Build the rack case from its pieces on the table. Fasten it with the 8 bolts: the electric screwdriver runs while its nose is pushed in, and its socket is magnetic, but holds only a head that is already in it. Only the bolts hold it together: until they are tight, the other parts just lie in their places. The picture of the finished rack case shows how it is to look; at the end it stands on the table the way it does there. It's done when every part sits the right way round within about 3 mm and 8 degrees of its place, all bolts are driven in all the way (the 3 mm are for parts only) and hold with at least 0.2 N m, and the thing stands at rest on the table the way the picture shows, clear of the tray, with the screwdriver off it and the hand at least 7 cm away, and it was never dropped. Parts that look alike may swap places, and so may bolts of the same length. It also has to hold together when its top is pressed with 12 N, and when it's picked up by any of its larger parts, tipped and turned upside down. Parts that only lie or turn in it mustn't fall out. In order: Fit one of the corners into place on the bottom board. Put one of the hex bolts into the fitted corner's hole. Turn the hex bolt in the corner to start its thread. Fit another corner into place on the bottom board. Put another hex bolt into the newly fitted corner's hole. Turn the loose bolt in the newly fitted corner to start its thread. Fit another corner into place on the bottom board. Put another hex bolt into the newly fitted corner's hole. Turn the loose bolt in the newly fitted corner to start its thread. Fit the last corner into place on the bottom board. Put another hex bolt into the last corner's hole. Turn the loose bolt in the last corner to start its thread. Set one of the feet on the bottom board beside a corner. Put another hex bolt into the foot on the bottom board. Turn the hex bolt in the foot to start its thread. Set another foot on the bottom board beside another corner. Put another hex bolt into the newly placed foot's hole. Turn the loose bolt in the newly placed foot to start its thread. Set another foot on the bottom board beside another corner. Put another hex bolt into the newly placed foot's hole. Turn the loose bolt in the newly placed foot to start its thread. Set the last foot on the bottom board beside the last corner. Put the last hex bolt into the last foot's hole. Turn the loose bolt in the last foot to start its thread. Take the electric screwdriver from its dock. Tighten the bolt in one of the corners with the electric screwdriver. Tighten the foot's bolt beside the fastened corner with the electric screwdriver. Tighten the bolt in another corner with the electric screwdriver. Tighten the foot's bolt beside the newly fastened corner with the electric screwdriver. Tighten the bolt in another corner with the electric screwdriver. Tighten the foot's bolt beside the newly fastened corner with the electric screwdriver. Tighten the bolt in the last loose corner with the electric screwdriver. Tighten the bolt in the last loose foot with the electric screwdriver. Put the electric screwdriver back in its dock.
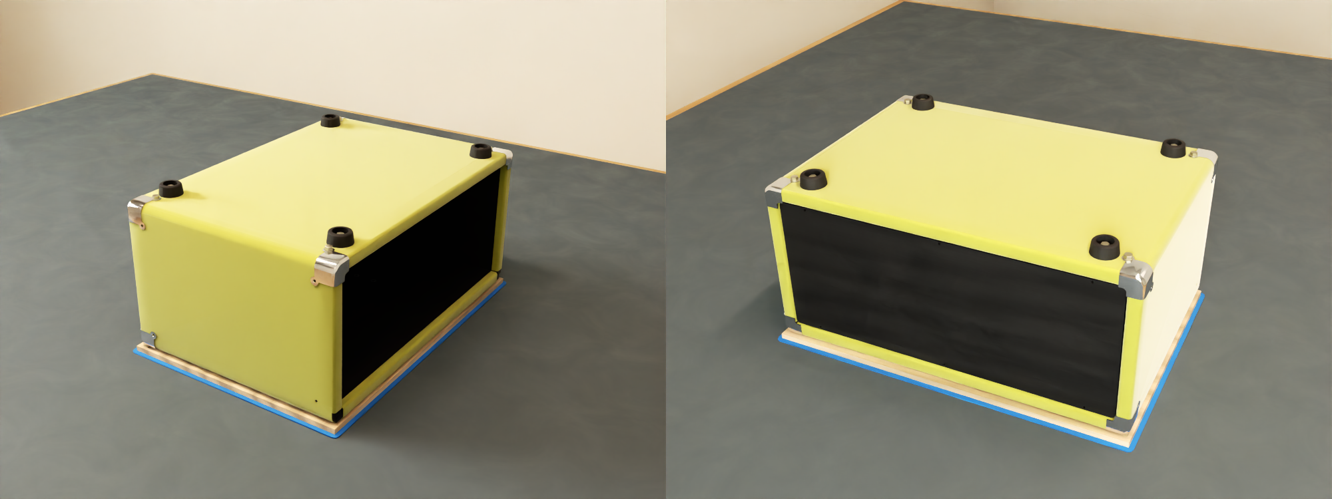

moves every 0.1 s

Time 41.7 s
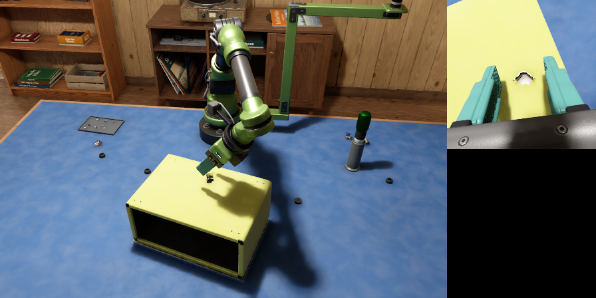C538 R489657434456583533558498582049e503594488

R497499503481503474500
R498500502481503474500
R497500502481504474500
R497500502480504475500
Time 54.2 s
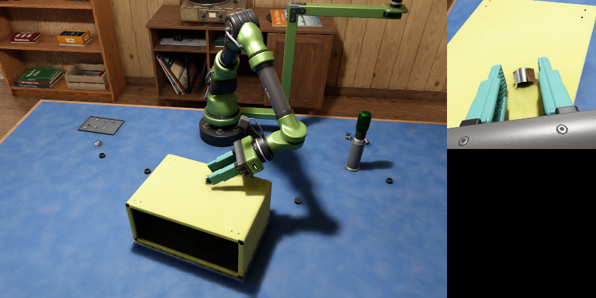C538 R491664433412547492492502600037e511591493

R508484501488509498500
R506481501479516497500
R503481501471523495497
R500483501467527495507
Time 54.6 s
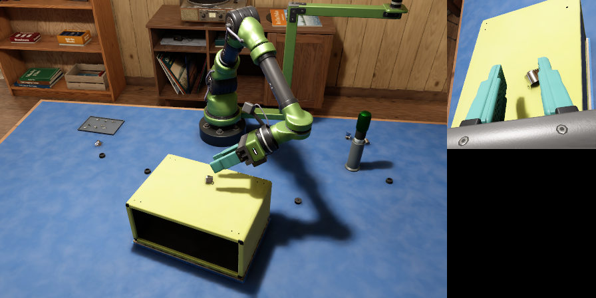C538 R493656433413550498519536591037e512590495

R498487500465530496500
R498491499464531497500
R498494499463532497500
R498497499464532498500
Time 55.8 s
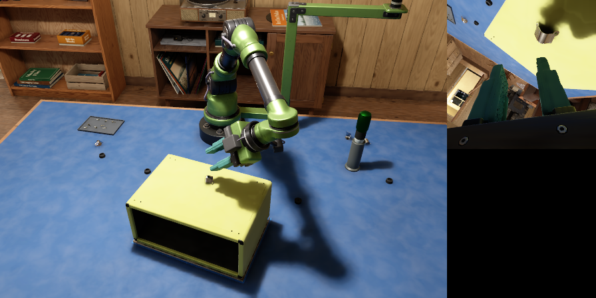C538 R492653433433568530518554418034e510594488

R500503499471539506500
R501502499473539507500
R501502499475540508500
R501502499476541509500
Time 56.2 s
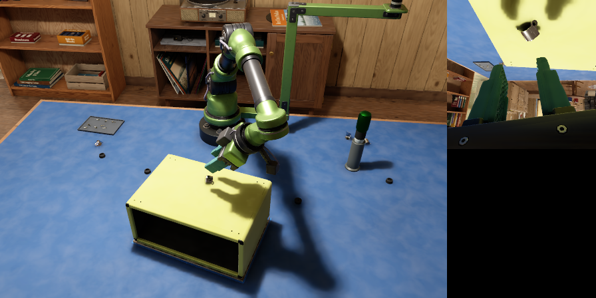C538 R492654432446575538459516410034e509596486

R501502499477542509500e493504494
R502502498478542509500
R501502498480542510500
R501502498483541510500
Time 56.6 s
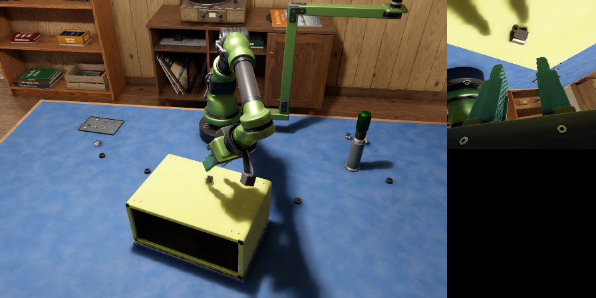C538 R493655432460581544414483452034e506598483

R500503498486536509500
R499505500490527507500
R499506501494518504500
R499505502497509502500
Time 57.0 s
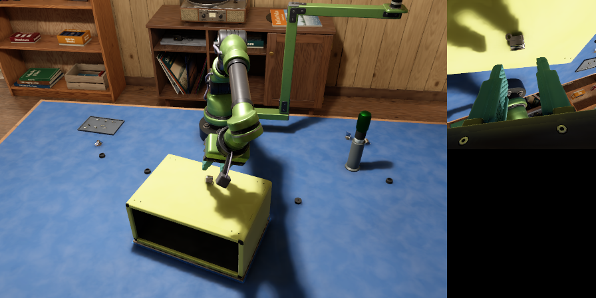C538 R493657432469583546405471489034e505599482

R499503502
R500501501
R500501500500500500500
hold
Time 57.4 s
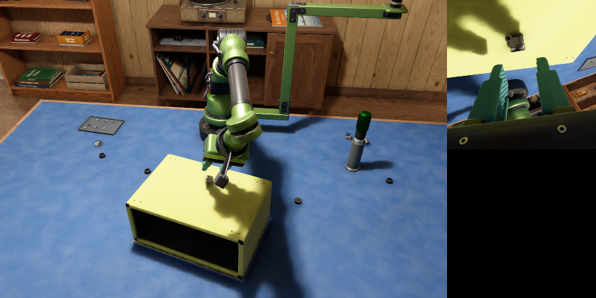C538 R492658432469583546405470490034e505599483

R500500500
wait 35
R500501500500500500490
R498506502499501500500
R497511503
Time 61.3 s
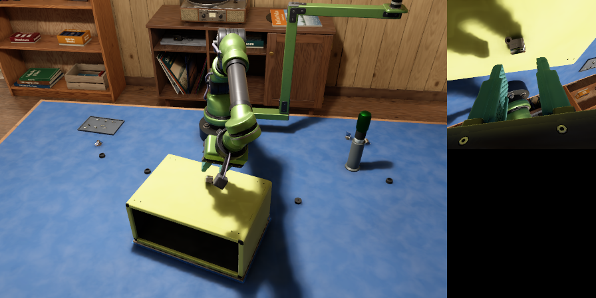C538 R492660433469584545405470491034e504598483

R497514504499501500500
R496514504498501500500
R497511503
R498508502
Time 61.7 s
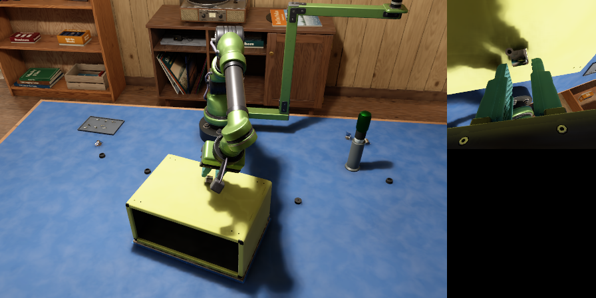C538 R491665434470584544405470492024e503597484

R499506501
R499503501
hold
hold
R500500500500501500491
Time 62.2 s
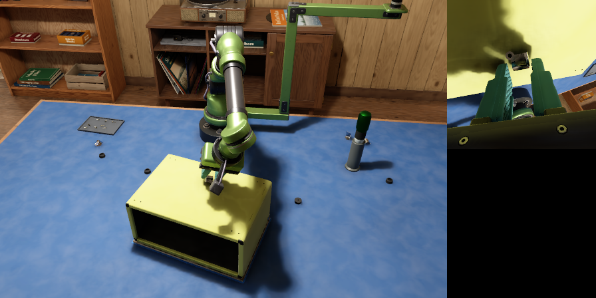C538 R490666435470584544405470492024e503597484

hold
hold
hold
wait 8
R500499500
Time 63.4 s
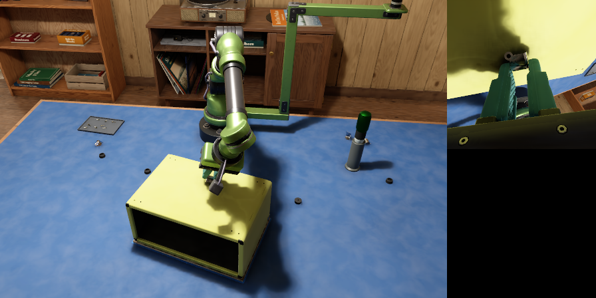C538 R490666435470584544405470493018e503597484

R499496500
R497492499500498498500
R493488497500496494500
R486487494500493489500
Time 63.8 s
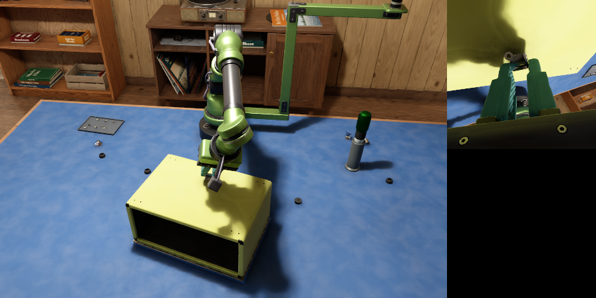C538 R489663434472586544404474490018e502596485

R474489490499487482500
R464492486496481476500e465498503
R457496482492476472500
R453500481489474472500
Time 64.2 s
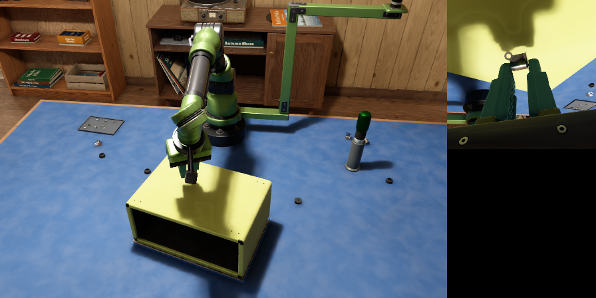C538 R474660429493594533406505465018e488596486

R451503480485472474500
R451504480482471477500
R452505481479472481500
R456507483478474486500
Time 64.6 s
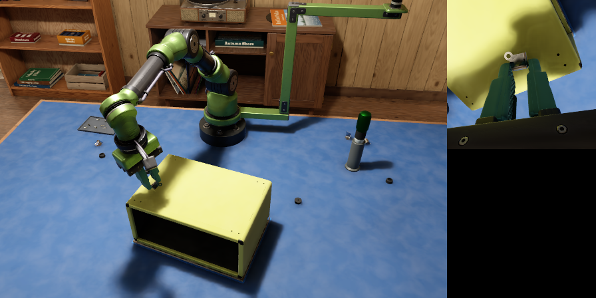C538 R453661421517598510434519427015e471600487

R462509485479477490500
R470511488482482493500
R506498502503504501500
R518493507
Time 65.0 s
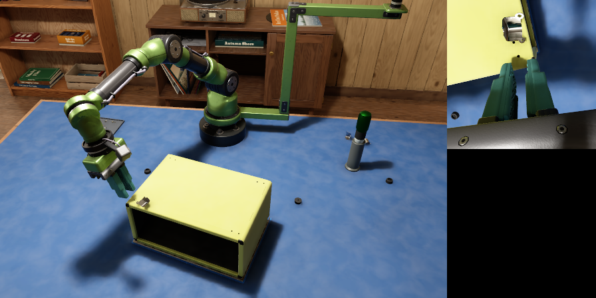C538 R443664417525597497450510414015e463603489

R510496503505504503500
hold
R501500500
hold
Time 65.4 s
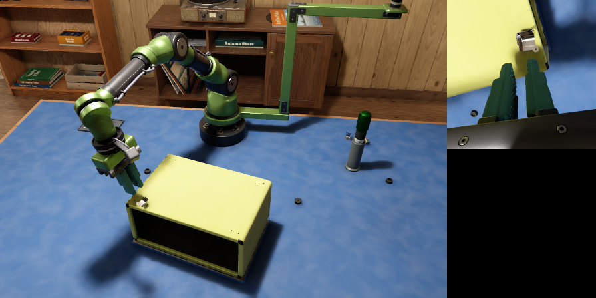C538 R446663418523597500447513416015e465602488

hold
hold
hold
hold
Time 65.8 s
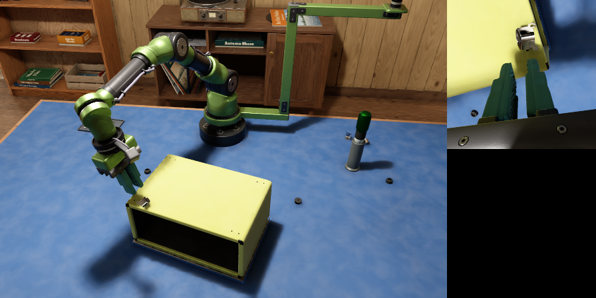C538 R446663418523597501447513416015e465602488

hold
hold
hold
hold
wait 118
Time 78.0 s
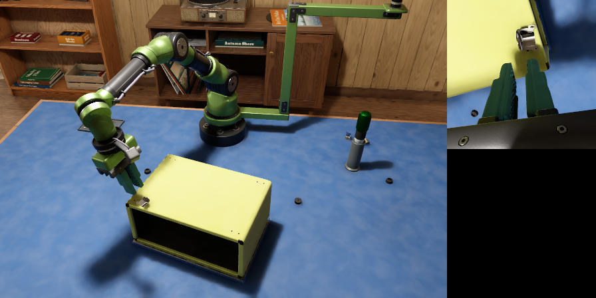C538 R446663418523597501447513416015e465602488

R501498499500501499500
R501495499500501498509
R502492496499501494500
R503489492499502489500
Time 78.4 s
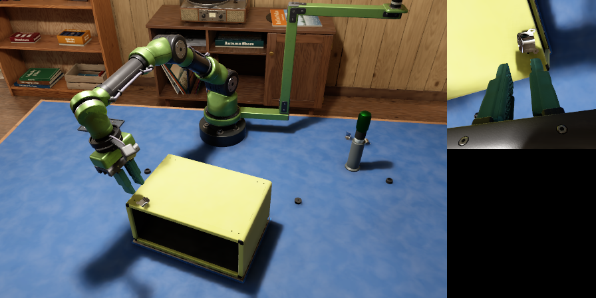C538 R446660417529596499446516417024e464604488

R505490490500503485500
R507493488500504483500
R507498489500504485500
R505503493500503489500
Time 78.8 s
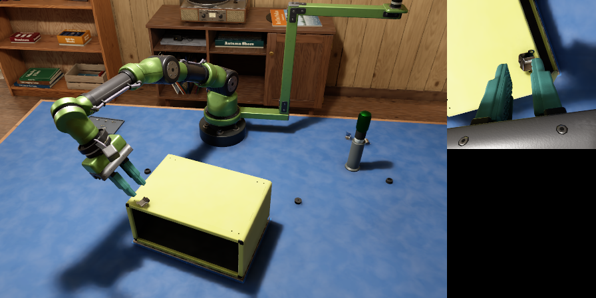C538 R449658412549587497447527420024e459615482

R503505496500502494500
R503505498500501497500
R502504499
hold
